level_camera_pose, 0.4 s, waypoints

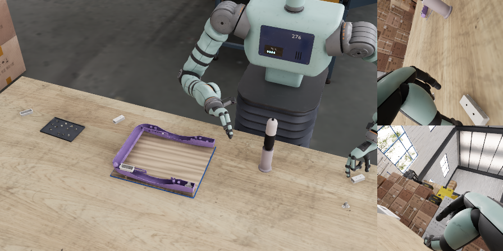R 139 929 1064, 33 57 -75, -4 -79 -62, 18, tips 12 18 104, 13 61 106, 5 37 62. L 583 1080 1043, 10 95 -30, 94 1 34, 42, tips 13 -2 105, 13 -77 105, 5 -36 62. Base. Camera 1132, 0 64 77, 100 -1 0
R535732516533557425496421438018t500500500i500500500m500500500 L646770511510595470594501534042t500500500i500500500m500500500 B500500500

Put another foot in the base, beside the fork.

R540730516539551423496418443018i500499499 L648772512513595471593499538042
